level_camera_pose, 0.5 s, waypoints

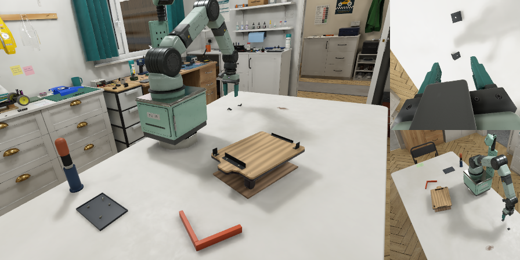R 190 417 1431, 0 100 0, 80 0 -60, 62. Camera 517, -3 41 91, 100 8 0
R548604608500600500580500440062

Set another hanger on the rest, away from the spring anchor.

R547609606502598519599500489062
